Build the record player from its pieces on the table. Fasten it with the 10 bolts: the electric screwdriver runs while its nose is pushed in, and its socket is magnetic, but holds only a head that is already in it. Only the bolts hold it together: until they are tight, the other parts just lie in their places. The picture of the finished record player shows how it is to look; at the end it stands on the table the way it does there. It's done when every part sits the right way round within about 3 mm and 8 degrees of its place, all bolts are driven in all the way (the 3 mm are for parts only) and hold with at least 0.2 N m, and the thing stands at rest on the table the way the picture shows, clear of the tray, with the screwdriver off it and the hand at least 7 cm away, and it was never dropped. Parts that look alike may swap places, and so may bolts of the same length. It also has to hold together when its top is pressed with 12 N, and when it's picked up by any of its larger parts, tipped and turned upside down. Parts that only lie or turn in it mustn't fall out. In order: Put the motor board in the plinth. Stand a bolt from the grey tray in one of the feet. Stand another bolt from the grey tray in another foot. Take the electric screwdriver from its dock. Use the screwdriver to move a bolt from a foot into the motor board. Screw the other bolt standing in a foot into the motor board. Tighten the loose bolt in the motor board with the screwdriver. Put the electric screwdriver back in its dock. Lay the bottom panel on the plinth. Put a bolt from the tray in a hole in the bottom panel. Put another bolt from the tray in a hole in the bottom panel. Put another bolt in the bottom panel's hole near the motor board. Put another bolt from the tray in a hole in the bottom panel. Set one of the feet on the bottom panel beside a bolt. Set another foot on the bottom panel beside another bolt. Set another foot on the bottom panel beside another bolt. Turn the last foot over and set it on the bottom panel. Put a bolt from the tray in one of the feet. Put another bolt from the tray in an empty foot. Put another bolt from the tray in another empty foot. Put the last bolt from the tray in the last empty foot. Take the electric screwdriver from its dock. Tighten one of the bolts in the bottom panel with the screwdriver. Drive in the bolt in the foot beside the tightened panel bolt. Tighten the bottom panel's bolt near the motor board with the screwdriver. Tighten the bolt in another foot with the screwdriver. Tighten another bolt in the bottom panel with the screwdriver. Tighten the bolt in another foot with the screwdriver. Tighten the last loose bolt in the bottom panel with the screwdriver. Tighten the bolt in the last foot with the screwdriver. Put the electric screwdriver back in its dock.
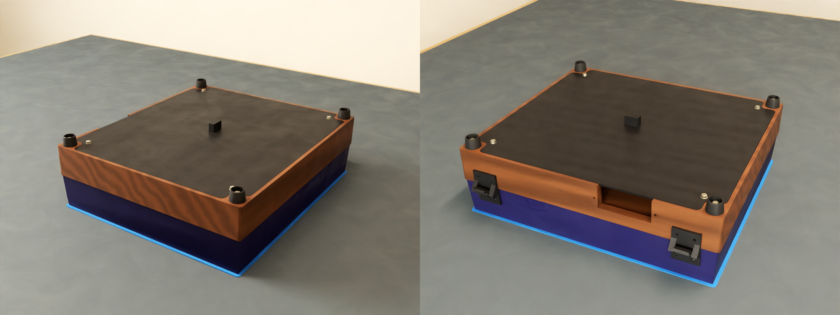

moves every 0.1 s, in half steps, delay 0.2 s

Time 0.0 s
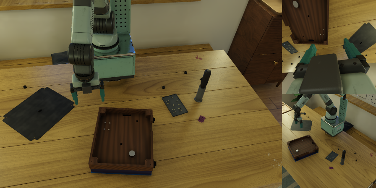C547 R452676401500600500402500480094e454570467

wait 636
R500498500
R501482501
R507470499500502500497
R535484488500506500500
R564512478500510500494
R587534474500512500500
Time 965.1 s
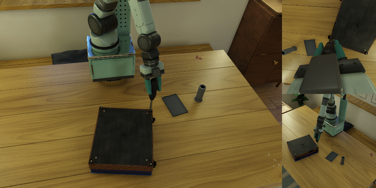C547 R520684424516593468410500456038e481566485

hold
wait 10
R499492501
R499470501
R481458493500510500500
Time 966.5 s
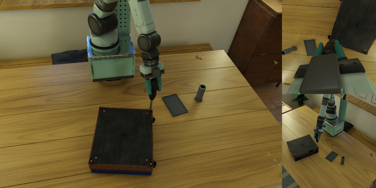C547 R520684424516593468410500456038e481566485

R452456481500526500500
R422470475500540500500
R401486476499550501500
R388494479499556501500
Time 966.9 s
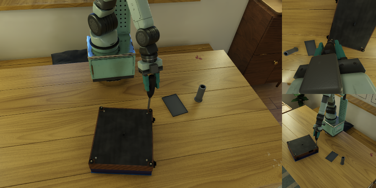C547 R515678423513593467407500463038e476564489

R388498485499558501500
R387498490500558500500
R384498499499560501500
R385496506499560501500e494496511
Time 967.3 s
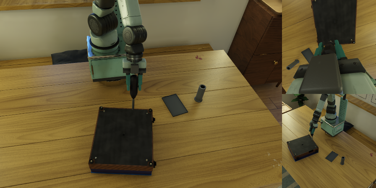C547 R494676419500593464400499500038e473562492

R390494512499558501500
R403496514500552500500
R420500515500546500500
R454506511499530501500
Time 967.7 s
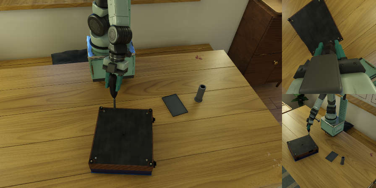C547 R471676419485593467408499540038e471561494

R477514507
R493514504500504500500
R499508501
hold
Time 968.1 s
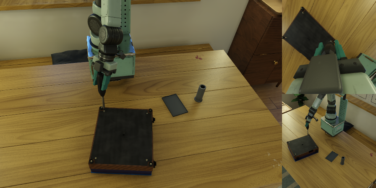C547 R459677422477593470420499560038e471561493

hold
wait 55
R500500500
R501504499
R503506500
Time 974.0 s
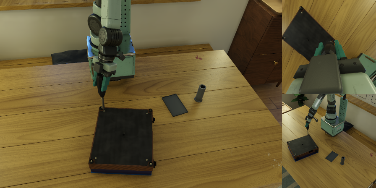C547 R459678422477593471421500561038e472562492

R503508500
R501508501
R499508501
R500506500
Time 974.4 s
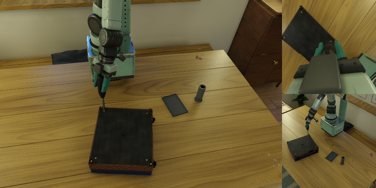C547 R460680422477593471421500561038e473562491

R500506500
R501504501
hold
hold
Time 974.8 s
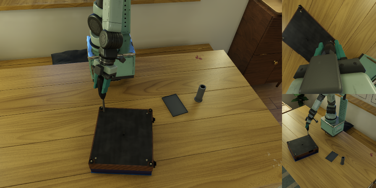C547 R460682422477593471421500561038e475563489

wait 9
R500500500
R499502499
hold
R500500500
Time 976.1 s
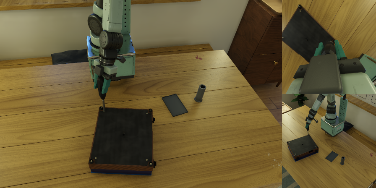C547 R460682422477593471421500561038e475563489

hold
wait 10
R500500500
hold
R500500500
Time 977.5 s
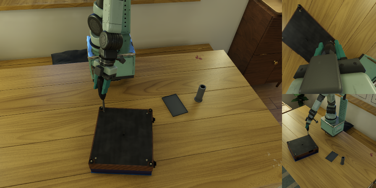C547 R459683422477593471421500561038e475563489

R500500500
hold
R500502500
hold
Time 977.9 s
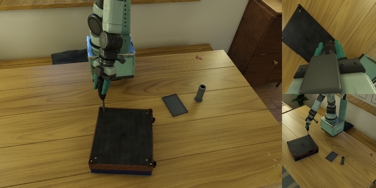C547 R459683422477593471421499561038e476564488

hold
hold
hold
hold
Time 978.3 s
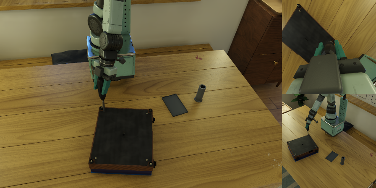C547 R459684422477593471421499561038e476564488

hold
hold
hold
hold
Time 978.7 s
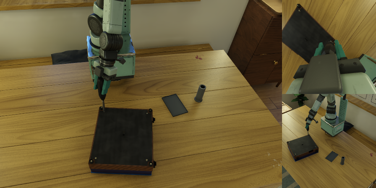C547 R459684422477593471421499561038e476564488

hold
hold
hold
R500502500
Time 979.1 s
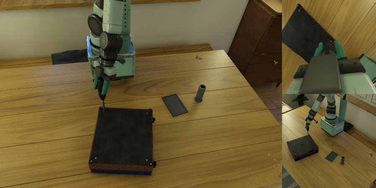C547 R459684422477593471421499561038e476564488

R500504500
hold
R501504499
R501504499
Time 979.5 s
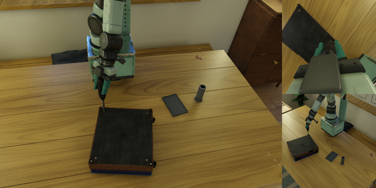C547 R459684422477593471421499561038e476564488

hold
R500504500
R500506500
hold
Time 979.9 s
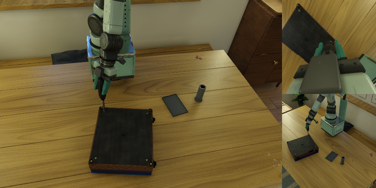C547 R459684422477593471421499561038e476564488

hold
hold
hold
hold
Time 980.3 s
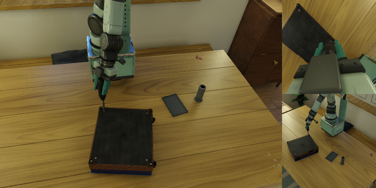C547 R459684422477593471421499561038e477564487

R500506500
hold
hold
hold
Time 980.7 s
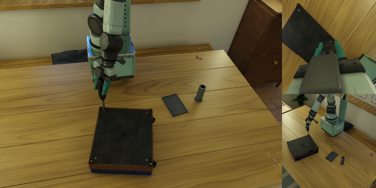C547 R459684422477593471421499561038e477564487

hold
hold
hold
Re518506500
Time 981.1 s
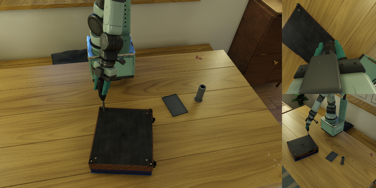C547 R459685422477593471421499561038e477564487

hold
hold
hold
hold
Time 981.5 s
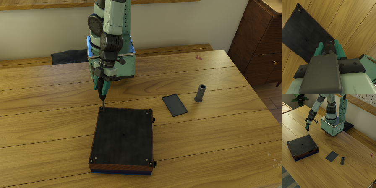C547 R459685422477593471421499561038e479565488

R500506500
hold
hold
hold
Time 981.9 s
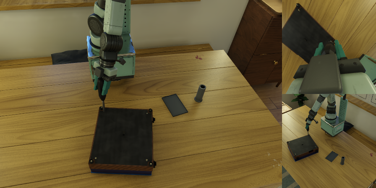C547 R459685422477593471421499561038e479565487

hold
hold
R501506499
hold
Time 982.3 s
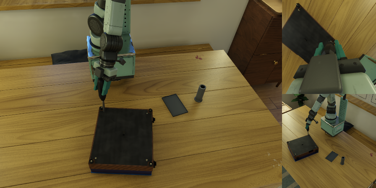C547 R459685422477593471421499561038e479565487

hold
hold
hold
R500504500
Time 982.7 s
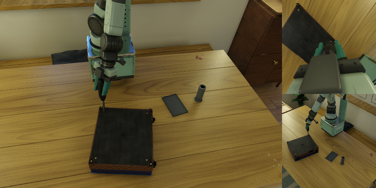C547 R460685422477593471421499561038e480565487

hold
hold
hold
R500506500
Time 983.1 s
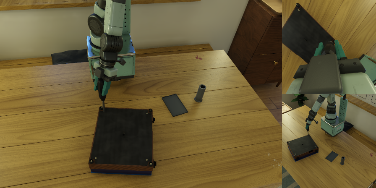C547 R459685422477593471421499561038e479565487

hold
hold
hold
hold
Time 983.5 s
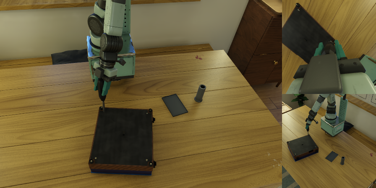C547 R459685422477593471421499561038e480565487

hold
hold
hold
R500506500
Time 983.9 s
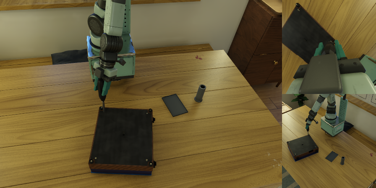C547 R459685422477593471421499561038e480565487

hold
hold
hold
hold
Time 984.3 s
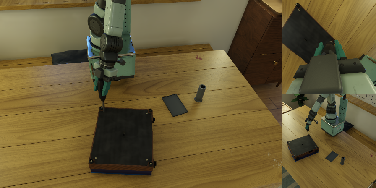C547 R459686422477593471421499561038e480565487

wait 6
Re520506498
hold
hold
hold
hold
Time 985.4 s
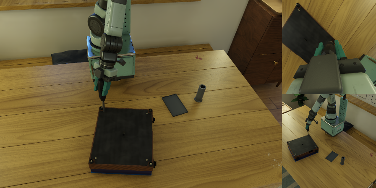C547 R460686422477593471421499561038e482566487

hold
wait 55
R500502500
R500486500
R500468503500502500500
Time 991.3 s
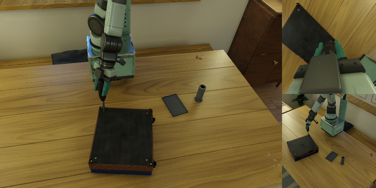C547 R460686422477593471421499561038e482566487

R491454511500512500500
R482448519500522500500
R479462524499528499500
R482482524499526499500
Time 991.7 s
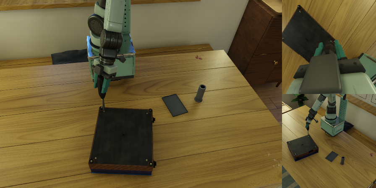C547 R459680423476593472423499563038e479564492

R488502516500518500500
R494512508
R497510503
R500504500500500500500
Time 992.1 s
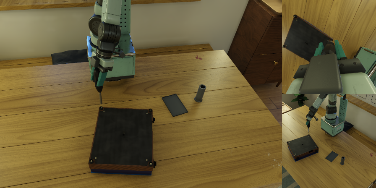C547 R455676427473593476434500575038e477562497

hold
hold
hold
hold
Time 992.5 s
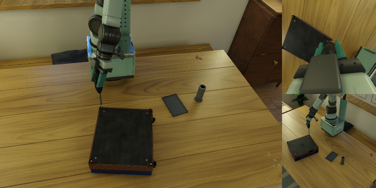C547 R455678428472593476435500576038e478563496

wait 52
R501500499
R501504499
R503506497
R503508497
R502508496
R500508497
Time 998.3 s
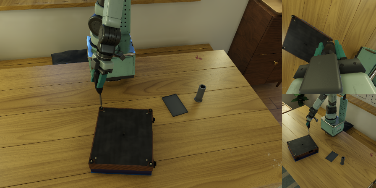C547 R455679427472593476435500576038e479563495

hold
R500502500
hold
hold
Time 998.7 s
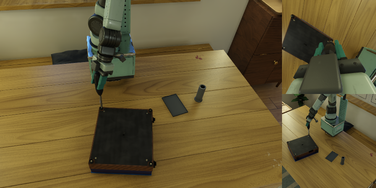C547 R455680427472593476435500576038e481564493

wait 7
R501500501
R503502503499502501500
R503502503
hold
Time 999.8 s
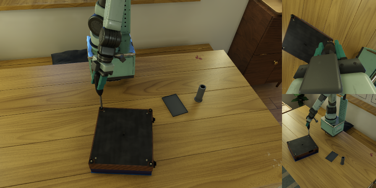C547 R456681427472593476435500576038e481564493

hold
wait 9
R501498501499502501500
hold
hold
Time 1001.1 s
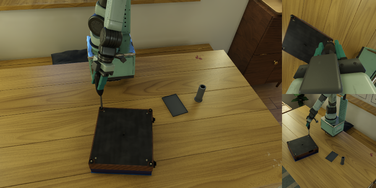C547 R456681427471593476436500577038e482564493

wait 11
R500500500
hold
R500500500
R500500500
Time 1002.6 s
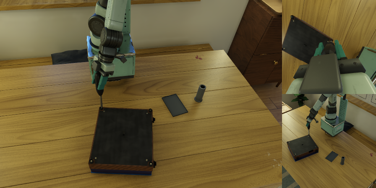C547 R456681427471592475436500577038e483565494

hold
R500500500
R500500500
R500500500
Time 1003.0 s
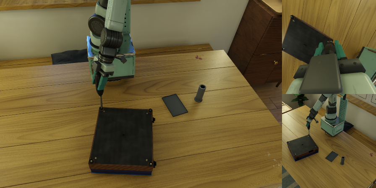C547 R456682427471592475436500577038e484565493

R500500500
hold
hold
hold
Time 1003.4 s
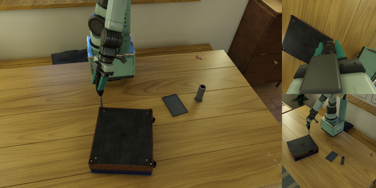C547 R456682427471592475436500577038e484565493

hold
hold
hold
hold
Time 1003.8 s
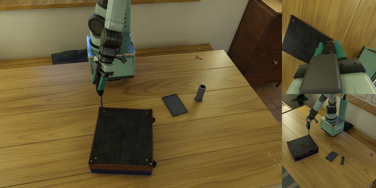C547 R456682427471592475436500577038e483565493

hold
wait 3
R497502500
R496504498
R495504497
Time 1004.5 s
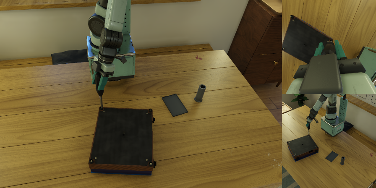C547 R456682427471592475436501577038e483565493

R496504498
hold
R497506500
hold
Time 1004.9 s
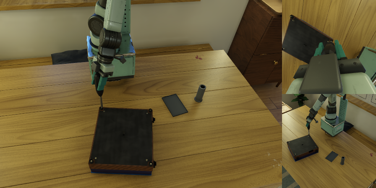C547 R456682427472593476436501577038e482564492

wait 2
R499504499
hold
R499506499
hold
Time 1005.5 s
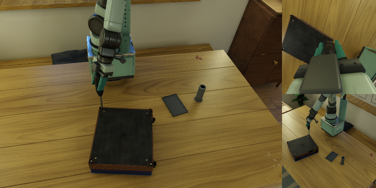C547 R456682427472593476436501577038e483565492

hold
R497504500
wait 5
Re526510496
hold
hold
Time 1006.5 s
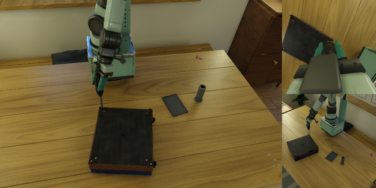C547 R456683427472593476436501577038e483565492

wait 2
R499504499
R496504498
R496502501
hold
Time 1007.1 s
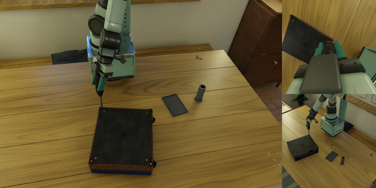C547 R456683427472593476437501577038e484565492

R500504503
R501504501
R503504500
R501502499
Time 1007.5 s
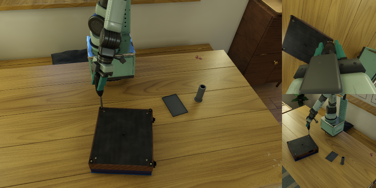C547 R455682427472593475437501577038e484565492

hold
R497504497
R497504497
R497502497
